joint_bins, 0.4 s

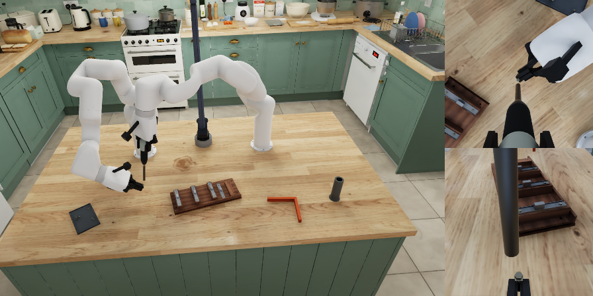R joints -28 15 5 136 53 72 -150, 426 -299 88, -1 85 -53, 100 0 -2, 2. L joints 49 33 10 61 0 76 19, 423 -229 311, 1 -20 -98, -61 -78 15, 34. Camera 1444 44 1028, -80 4 -60, 7 100 -3

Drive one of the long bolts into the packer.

128 125 128 130 128 128 129 0 128 128 128 128 128 128 128 0
